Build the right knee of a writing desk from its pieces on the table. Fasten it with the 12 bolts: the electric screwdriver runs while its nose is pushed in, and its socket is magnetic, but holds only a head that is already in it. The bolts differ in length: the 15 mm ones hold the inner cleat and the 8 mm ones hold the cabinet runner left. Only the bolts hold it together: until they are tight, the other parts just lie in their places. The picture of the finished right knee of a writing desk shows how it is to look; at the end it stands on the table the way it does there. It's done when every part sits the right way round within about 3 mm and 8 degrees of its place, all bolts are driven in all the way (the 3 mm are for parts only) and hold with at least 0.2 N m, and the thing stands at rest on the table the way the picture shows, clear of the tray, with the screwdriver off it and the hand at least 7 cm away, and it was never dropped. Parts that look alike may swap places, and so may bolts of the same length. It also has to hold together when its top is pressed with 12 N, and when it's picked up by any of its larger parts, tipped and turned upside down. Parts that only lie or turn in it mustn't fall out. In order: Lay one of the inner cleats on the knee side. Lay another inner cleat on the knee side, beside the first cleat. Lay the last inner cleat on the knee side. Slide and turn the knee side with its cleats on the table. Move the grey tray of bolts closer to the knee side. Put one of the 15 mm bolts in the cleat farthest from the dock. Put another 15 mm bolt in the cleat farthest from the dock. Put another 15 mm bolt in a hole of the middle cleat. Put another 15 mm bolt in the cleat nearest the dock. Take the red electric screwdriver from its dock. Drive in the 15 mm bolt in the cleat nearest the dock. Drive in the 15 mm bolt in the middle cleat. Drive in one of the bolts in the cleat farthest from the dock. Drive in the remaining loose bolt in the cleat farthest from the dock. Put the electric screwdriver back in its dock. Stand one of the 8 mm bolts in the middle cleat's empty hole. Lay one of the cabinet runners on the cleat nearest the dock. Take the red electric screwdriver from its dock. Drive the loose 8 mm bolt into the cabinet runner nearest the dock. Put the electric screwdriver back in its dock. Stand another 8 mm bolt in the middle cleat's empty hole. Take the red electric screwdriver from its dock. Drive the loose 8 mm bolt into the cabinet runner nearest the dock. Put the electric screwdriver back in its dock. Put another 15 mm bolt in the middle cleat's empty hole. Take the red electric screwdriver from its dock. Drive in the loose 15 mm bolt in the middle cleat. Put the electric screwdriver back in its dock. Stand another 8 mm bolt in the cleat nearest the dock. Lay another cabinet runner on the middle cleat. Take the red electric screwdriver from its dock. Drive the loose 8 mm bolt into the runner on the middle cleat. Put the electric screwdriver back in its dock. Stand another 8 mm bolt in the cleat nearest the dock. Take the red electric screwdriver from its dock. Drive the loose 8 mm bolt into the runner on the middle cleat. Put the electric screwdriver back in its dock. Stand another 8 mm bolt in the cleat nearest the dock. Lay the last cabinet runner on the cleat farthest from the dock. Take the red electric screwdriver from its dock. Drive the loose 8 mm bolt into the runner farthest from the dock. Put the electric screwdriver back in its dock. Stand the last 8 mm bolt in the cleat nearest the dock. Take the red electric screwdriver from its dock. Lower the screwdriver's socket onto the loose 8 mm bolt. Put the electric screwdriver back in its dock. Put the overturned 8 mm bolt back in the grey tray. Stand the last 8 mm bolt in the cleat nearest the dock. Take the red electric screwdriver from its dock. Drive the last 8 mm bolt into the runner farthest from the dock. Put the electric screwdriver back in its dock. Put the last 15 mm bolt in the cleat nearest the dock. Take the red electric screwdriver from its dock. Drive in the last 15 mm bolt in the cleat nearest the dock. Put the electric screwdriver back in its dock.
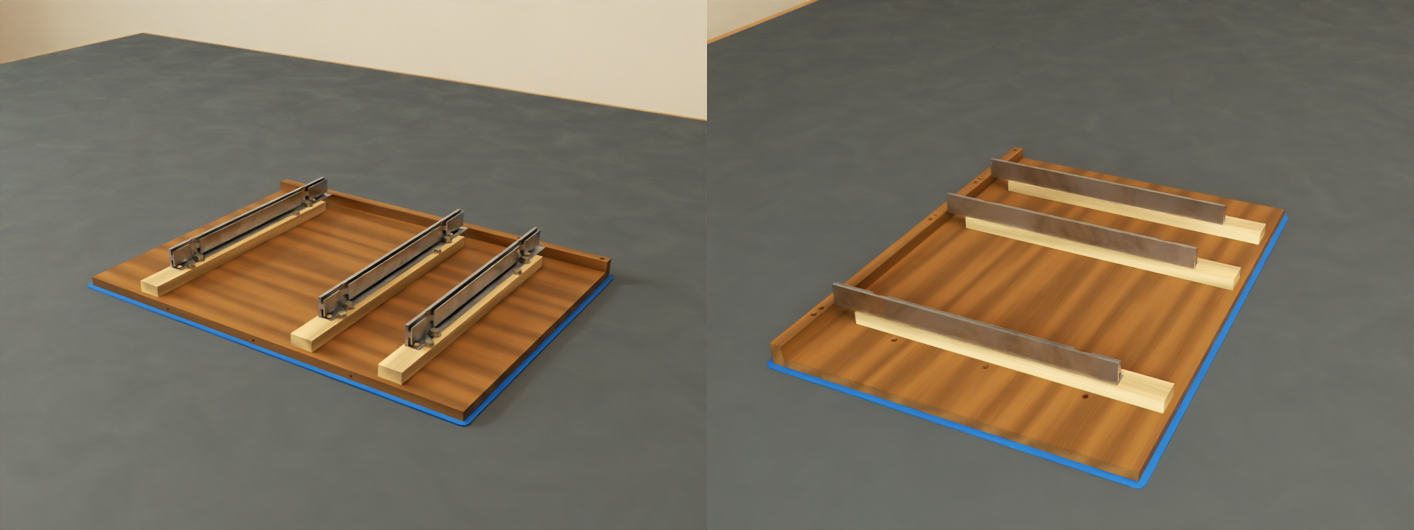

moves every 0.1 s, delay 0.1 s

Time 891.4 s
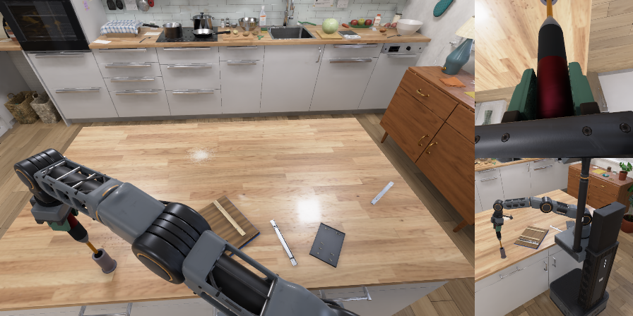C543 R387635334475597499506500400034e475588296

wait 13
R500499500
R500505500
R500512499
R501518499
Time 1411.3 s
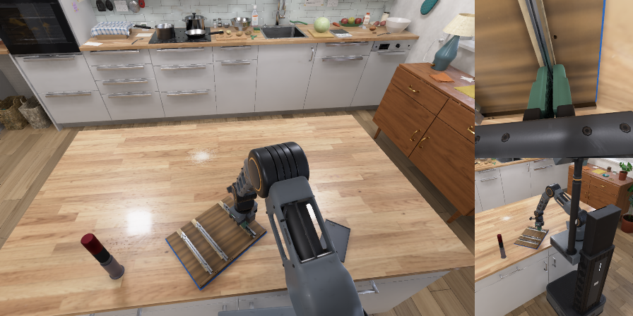C543 R505701374499600499575501566004e519581330

hold
hold
hold
hold
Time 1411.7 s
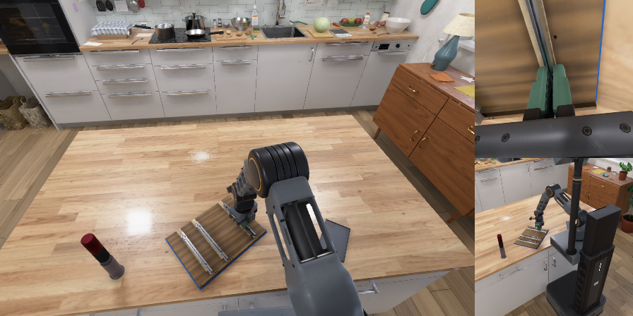C543 R505701374499600499575501566004e519581330

R500502500500500500515
R500502500500500500510
hold
hold
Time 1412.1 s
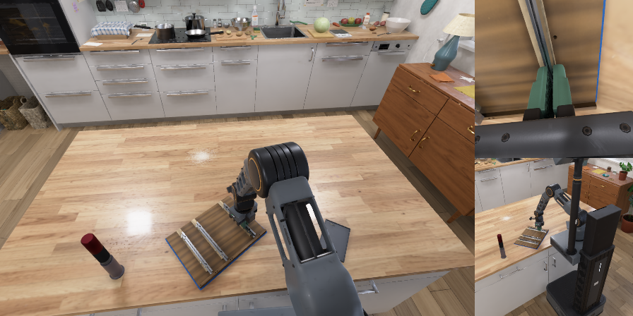C543 R505701374499600499575501566004e519581330

hold
hold
hold
hold
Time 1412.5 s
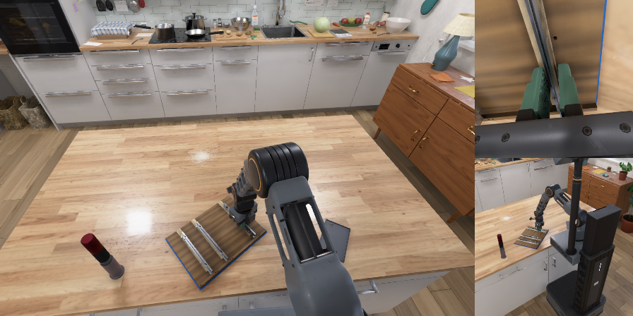C543 R505702374499600499575501566014e519581330

hold
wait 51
R500496500
R500488499
R497479498500500500540
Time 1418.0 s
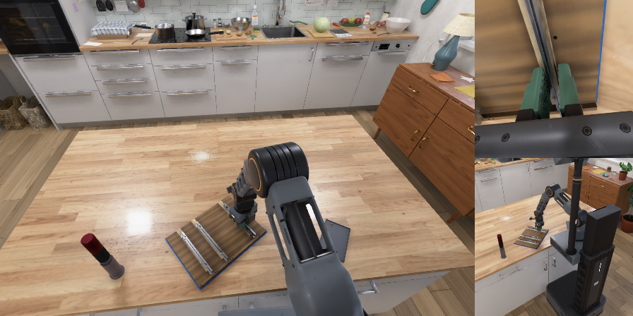C543 R505701374499600499575501566014e519581330

R492470496500501500540
R485465495501503501540
R477465493501506501540
R470467491500509502540
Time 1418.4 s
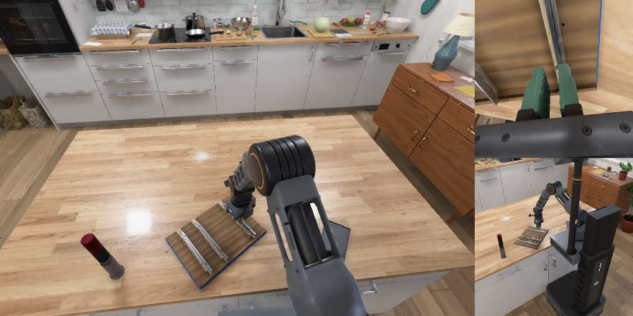C543 R502689372499600500577501564016e519572324

R466468489500511502537
R465467488499513502500
R465467489499515502500
R465467490499517503500
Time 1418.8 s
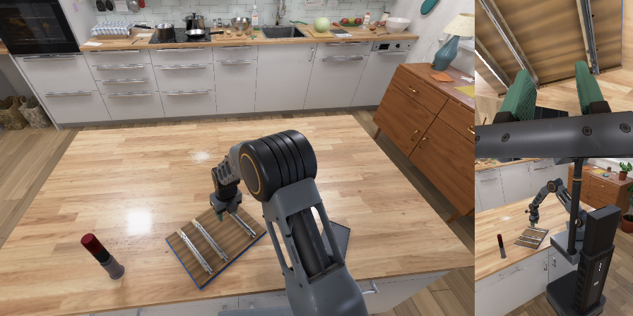C543 R488675368497600501586502551052e515563315

R465467488498518503500
R465468487497519503500
R465470488496520503500
R464471488496520503500
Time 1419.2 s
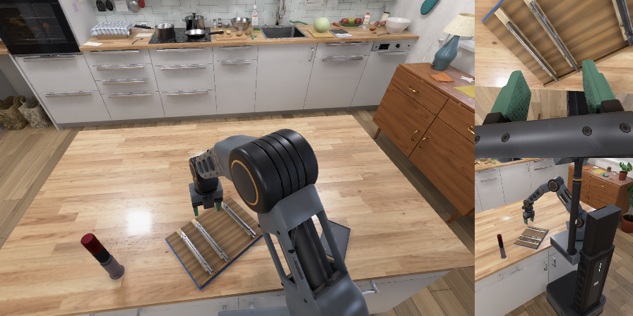C543 R473660363493600500596507526062e512558307

R462472486495520502500
R459475484495520502500
R458480483494520502500
R458484483493519501500
